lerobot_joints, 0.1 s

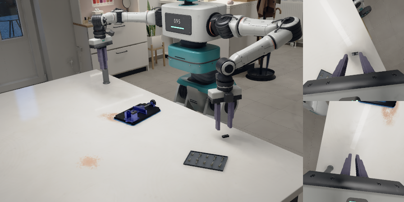R joints 89 67 -83 110 -88 96 -59, 420 -330 178, 0 0 -100, 98 20 0, 15. L joints 56 98 -79 120 -98 68 -87, 297 455 52, 1 0 -100, -93 37 -1, 43. Torso joints 342. Base. Camera 1251 1300 703, -53 -76 -38, -80 59 -6
{"right_j1.pos": 89.2, "right_j2.pos": 67.4, "right_j3.pos": -83.5, "right_j4.pos": 110.3, "right_j5.pos": -88.3, "right_j6.pos": 95.6, "right_j7.pos": -58.8, "right_grip.pos": 12, "left_j1.pos": 56.3, "left_j2.pos": 97.8, "left_j3.pos": -78.8, "left_j4.pos": 120.2, "left_j5.pos": -97.7, "left_j6.pos": 68.3, "left_j7.pos": -87.2, "left_grip.pos": 34, "t1.pos": 342.4, "forward.pos": 0.0, "left.pos": 0.0, "turn_left.pos": 0.0}

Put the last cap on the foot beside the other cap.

{"right_j1.pos": 89.2, "right_j2.pos": 67.4, "right_j3.pos": -83.5, "right_j4.pos": 110.2, "right_j5.pos": -88.2, "right_j6.pos": 95.6, "right_j7.pos": -58.8, "right_grip.pos": 12, "left_j1.pos": 56.0, "left_j2.pos": 98.4, "left_j3.pos": -78.9, "left_j4.pos": 119.9, "left_j5.pos": -97.8, "left_j6.pos": 68.1, "left_j7.pos": -88.3, "left_grip.pos": 34, "t1.pos": 342.4, "forward.pos": -0.1, "left.pos": 0.0, "turn_left.pos": 0.0}
